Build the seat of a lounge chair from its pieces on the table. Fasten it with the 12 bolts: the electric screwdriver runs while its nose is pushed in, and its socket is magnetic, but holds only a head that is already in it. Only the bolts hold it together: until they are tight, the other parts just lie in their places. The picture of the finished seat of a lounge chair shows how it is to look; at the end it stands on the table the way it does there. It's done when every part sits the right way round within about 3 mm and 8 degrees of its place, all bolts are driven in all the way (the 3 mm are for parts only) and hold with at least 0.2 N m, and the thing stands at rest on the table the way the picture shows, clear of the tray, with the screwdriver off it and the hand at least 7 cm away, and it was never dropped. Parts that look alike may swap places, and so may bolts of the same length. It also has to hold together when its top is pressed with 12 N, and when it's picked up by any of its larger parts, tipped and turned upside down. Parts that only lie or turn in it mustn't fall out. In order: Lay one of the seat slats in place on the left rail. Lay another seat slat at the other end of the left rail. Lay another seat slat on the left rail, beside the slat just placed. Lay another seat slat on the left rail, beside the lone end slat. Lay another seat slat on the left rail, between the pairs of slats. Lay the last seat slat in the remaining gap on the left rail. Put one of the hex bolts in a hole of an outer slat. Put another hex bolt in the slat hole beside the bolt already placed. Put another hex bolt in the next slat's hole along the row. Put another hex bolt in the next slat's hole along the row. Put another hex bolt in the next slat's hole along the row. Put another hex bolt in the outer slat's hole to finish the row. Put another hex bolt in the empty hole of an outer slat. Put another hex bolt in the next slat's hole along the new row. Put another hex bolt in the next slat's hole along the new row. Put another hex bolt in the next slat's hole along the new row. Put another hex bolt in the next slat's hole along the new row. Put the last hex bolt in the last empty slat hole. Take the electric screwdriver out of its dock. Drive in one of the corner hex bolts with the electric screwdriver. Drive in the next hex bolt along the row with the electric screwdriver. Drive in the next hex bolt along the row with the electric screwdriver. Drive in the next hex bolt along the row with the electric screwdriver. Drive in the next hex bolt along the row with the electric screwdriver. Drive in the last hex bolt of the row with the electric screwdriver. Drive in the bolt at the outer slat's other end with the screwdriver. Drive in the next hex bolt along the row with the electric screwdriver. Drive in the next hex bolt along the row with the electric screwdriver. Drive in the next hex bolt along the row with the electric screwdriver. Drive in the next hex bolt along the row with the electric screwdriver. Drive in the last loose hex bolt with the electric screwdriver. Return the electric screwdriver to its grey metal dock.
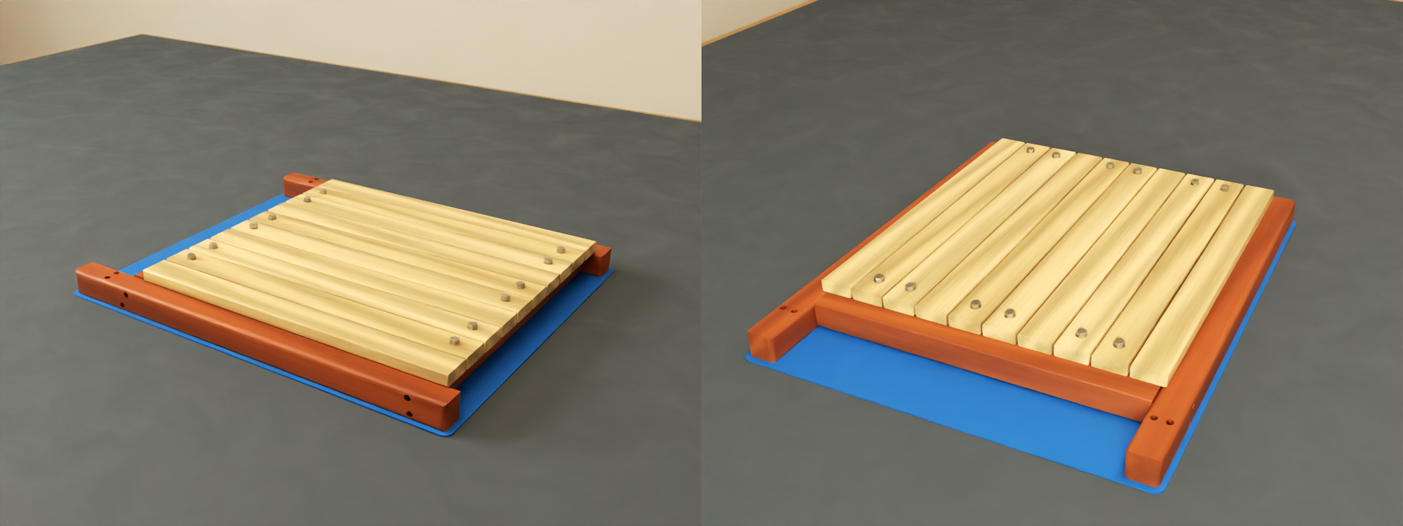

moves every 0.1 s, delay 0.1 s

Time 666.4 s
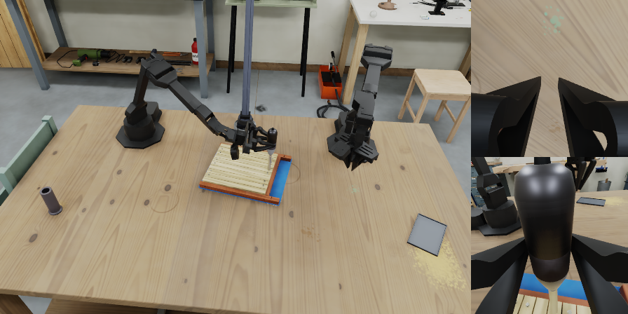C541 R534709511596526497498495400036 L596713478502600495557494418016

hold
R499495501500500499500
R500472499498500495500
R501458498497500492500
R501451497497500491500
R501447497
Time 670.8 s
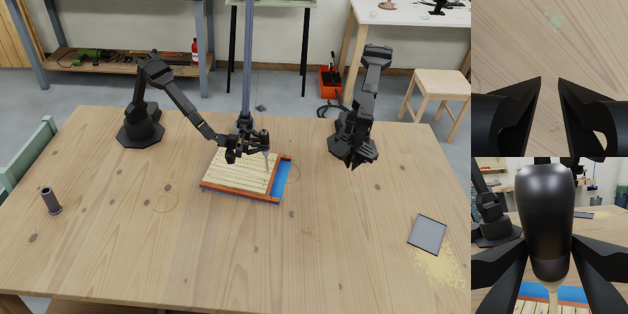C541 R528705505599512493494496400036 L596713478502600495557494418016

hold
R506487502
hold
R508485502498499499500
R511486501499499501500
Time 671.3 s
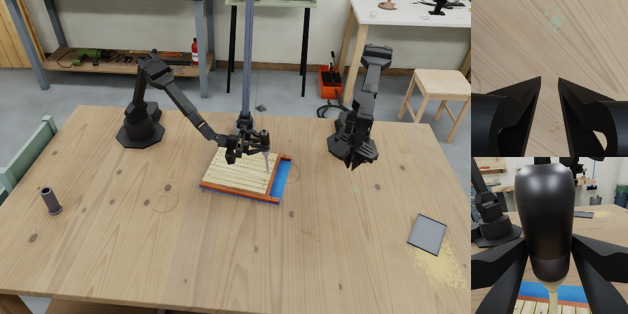C541 R528706505599513493494496400036 L596713478502600495557494418016

R514486501499499504500
R515486501499499505500
R515486502498499505500
R514486502497499504500
R512486502497499502500
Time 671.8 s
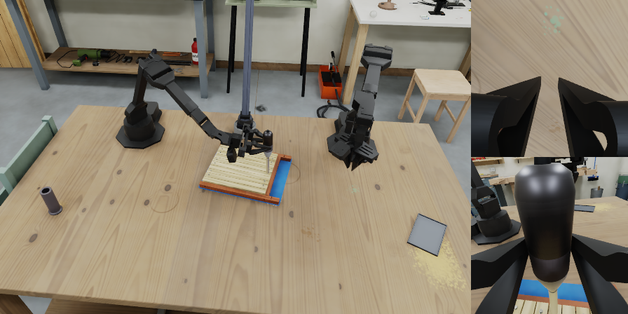C541 R531706504597522493493497400036 L596713478502600495557494418016

hold
hold
R507485503498499498500
hold
hold
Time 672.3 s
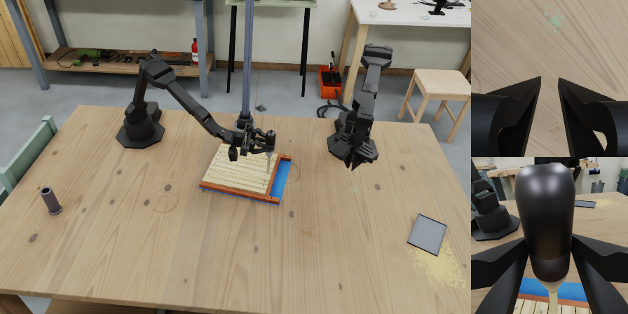C541 R532706504597525493494496400036 L596713478502600495557494418016

hold
hold
hold
hold
hold
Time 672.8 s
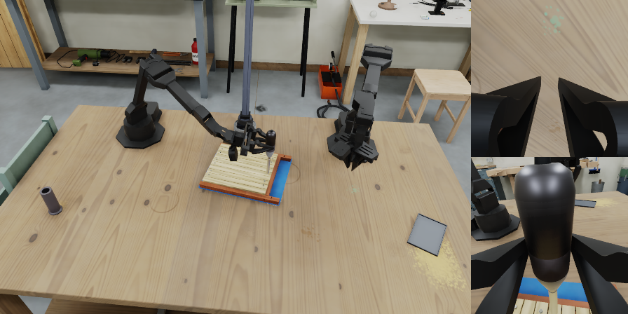C541 R532706504596525493494496400036 L596713478502600495557494418016

R505486502
R503493502499499498500
R499502502499499499500
R498508503500500500500
R497512502500500502500
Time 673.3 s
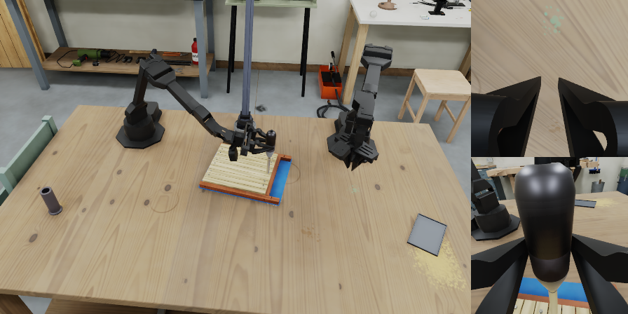C541 R532706505597525493494496400036 L596713478502600495557494418016

R498512501
hold
R499511502
hold
R499511503
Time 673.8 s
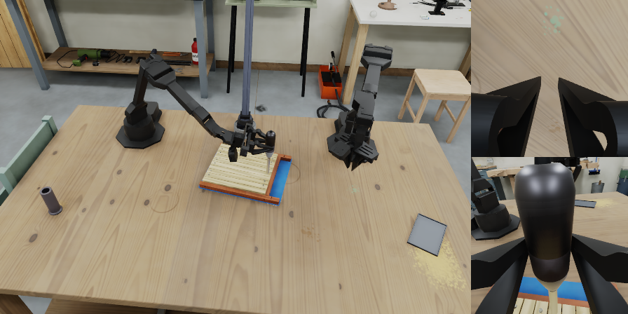C541 R532707505597525493494496400036 L596713478502600495557494418016

hold
hold
R499511503501499502500
hold
R500511503
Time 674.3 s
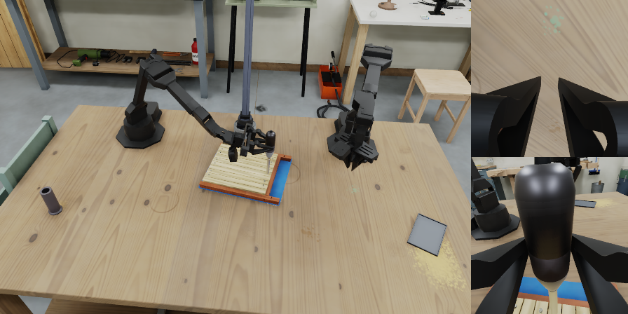C541 R532707505597525493494496400036 L596713478502600495557494418016

R500510503
R501509503
R502507502500500502500
R502506502
R502505502
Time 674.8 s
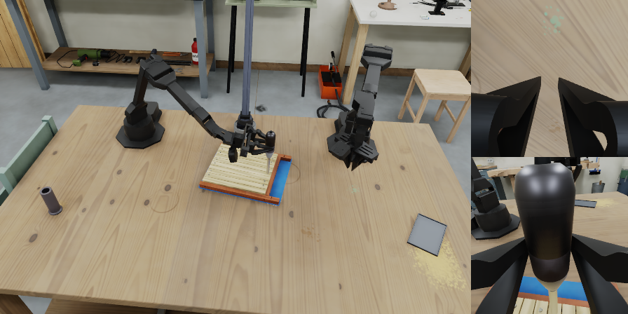C541 R532707505597525493494496400036 L596713478502600495557494418016

hold
hold
hold
R501505502500500502500
hold
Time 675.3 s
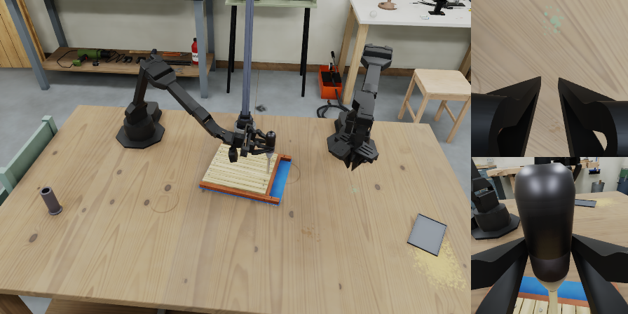C541 R532707505597525493494496400036 L596713478502600495557494418016

hold
hold
R501506502
R501506502500500502500
hold
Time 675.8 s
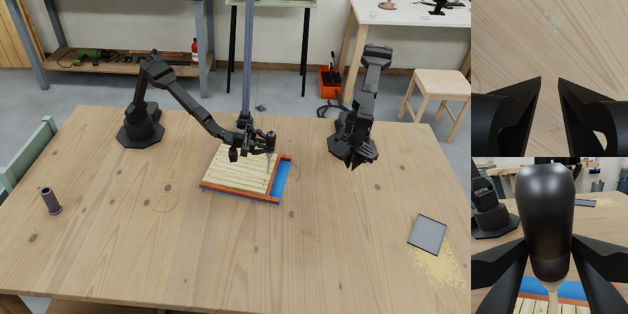C541 R532708505596525493494496400036 L596713478502600495557494418016

hold
hold
R500506501
R500506501500500503500
hold
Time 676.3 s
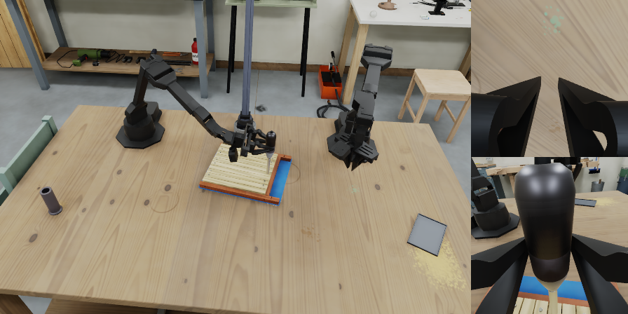C541 R533708505596526493494495400036 L596713478502600495557494418016

R500507501
hold
R499508502501500502500
R498509502
R498511503
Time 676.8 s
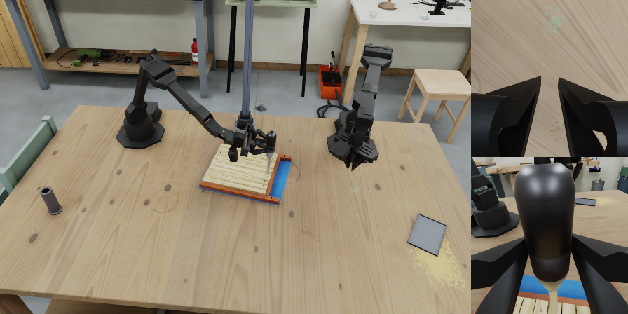C541 R533708505596527493494495400036 L596713478502600495557494418016

R498512503
hold
R498512503501499503500
hold
hold
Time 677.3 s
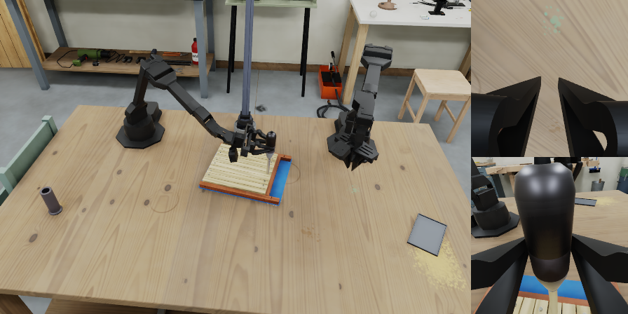C541 R533708505596526493494495400036 L596713478502600495557494418016

R498511501
R498511501
hold
R498512501
hold
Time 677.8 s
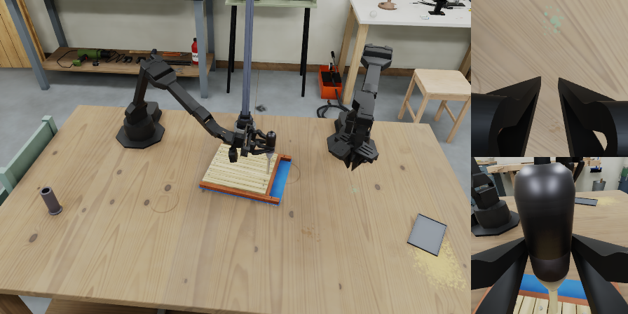C541 R533708505596527493495494400036 L596713478502600495557494418016

hold
hold
R498512502
hold
hold
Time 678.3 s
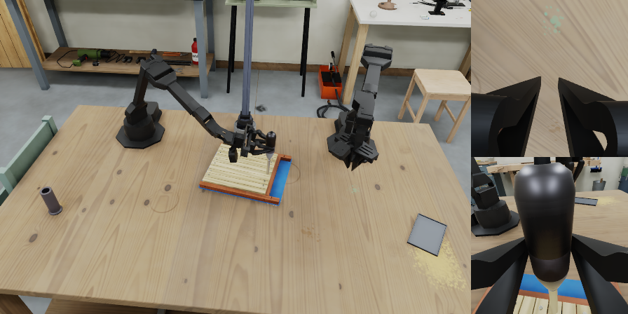C541 R533709505596527493495495400036 L596713478502600495557494418016

hold
hold
hold
hold
hold
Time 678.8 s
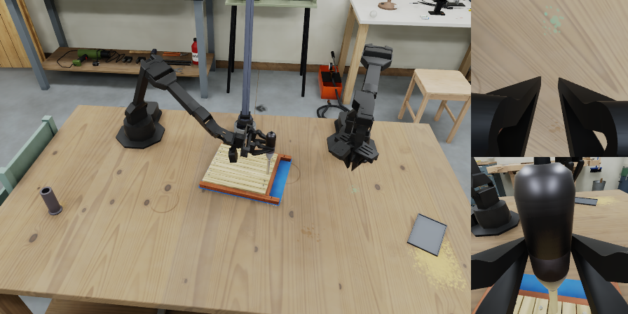C541 R533709505596527493495495400036 L596713478502600495557494418016

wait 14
R498504502501500501500
R497482499499500497500
R496462497498500493500
R497453496497501492500
R498448494497501491500
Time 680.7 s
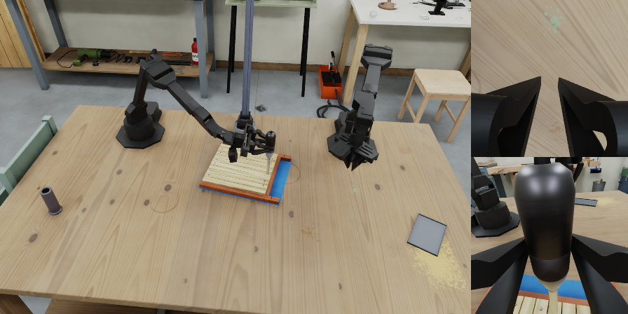C541 R532708505596526494495495400036 L596713478502600495557494418016

R497443494497502491500
R496441493
R493448491496502491500
R489462486497503491500
R483477478498504489500
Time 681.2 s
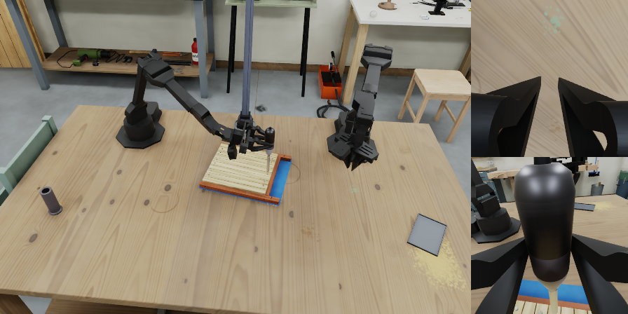C541 R531702504597523492493495400036 L596713478502600495557494418016

R478487472498505488500
R479487472499505488500
R483488476499505490500
R490487485
hold
